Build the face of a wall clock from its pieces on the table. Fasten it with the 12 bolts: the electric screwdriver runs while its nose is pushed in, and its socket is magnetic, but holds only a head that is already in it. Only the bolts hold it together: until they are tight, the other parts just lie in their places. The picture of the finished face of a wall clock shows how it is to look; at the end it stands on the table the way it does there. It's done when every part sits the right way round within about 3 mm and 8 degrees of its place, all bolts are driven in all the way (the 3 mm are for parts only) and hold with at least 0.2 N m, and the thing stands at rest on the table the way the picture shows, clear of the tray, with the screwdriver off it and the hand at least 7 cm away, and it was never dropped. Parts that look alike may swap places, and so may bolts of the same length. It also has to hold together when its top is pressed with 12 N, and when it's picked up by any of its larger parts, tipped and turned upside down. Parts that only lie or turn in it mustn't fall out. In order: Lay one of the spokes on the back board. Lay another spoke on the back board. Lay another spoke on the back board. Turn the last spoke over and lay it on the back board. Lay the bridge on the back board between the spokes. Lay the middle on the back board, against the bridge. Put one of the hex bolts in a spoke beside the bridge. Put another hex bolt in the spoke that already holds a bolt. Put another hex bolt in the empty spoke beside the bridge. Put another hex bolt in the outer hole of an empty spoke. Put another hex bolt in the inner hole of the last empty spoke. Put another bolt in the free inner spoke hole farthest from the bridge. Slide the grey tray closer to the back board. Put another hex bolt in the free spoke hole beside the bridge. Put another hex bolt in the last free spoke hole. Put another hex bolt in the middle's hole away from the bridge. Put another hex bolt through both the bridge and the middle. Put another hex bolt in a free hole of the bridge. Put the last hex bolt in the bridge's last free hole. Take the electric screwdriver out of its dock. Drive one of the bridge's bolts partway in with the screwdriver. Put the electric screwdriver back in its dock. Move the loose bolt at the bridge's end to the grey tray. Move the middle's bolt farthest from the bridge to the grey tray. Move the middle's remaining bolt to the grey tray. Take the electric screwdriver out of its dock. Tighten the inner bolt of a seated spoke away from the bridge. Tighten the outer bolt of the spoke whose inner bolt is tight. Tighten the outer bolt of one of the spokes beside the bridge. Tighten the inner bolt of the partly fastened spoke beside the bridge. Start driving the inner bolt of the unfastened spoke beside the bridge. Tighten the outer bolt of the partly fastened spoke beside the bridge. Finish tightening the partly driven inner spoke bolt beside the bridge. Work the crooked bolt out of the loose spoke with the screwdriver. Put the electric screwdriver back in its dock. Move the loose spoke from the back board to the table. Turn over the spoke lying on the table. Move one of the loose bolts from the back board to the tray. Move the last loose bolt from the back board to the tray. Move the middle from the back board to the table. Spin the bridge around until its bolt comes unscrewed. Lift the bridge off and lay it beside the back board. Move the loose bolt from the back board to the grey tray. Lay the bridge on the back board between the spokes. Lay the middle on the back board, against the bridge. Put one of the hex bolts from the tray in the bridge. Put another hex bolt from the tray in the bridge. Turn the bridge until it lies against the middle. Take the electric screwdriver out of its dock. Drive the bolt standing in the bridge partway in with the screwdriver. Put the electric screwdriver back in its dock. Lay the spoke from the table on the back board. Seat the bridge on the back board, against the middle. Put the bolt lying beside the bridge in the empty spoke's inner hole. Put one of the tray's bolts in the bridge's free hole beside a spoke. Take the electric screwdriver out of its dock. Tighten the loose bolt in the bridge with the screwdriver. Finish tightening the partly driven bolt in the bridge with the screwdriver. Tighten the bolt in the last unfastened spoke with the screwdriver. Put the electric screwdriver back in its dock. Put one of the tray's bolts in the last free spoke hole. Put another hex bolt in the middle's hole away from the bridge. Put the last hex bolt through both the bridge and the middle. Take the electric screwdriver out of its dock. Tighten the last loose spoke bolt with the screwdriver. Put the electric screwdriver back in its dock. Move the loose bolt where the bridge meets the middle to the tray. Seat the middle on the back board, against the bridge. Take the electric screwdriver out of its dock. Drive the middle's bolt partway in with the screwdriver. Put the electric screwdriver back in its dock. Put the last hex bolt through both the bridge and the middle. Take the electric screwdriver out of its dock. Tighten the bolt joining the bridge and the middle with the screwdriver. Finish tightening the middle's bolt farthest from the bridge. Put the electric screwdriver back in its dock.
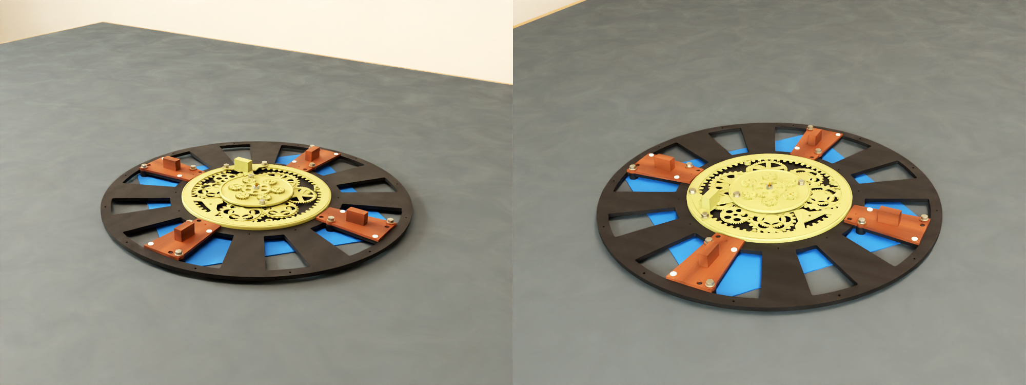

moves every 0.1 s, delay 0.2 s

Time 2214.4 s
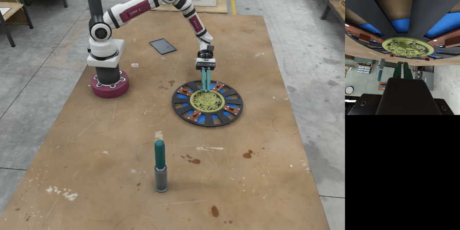C543 R540684483500548412600504502006

R504513491
R502511497
R500506499
hold
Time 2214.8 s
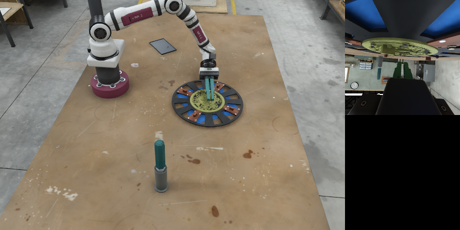C543 R543688475501540408600499501006

hold
hold
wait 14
R500502500
R499504500
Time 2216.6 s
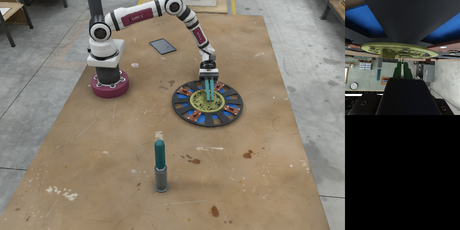C543 R543689475502540408600499502006

R499504500501500499500
hold
hold
hold
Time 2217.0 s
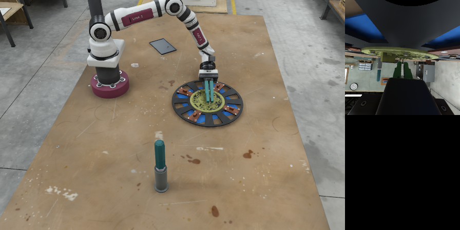C543 R543691475502541409600499502006

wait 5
R500501500
R500502500
R500503500
R500503500
R500503500
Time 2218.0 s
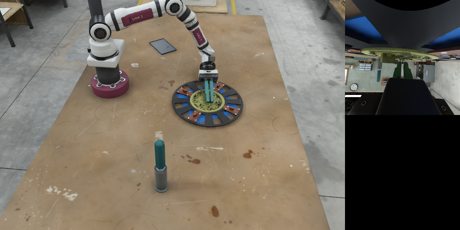C543 R543691475502541409600499502006

R500503500
hold
R500501500
R500501500
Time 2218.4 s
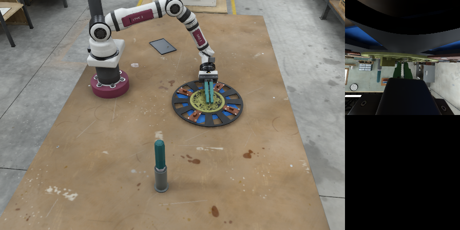C543 R543692475502541409600499502006

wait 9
R500501500500500500509
hold
R500500500
hold
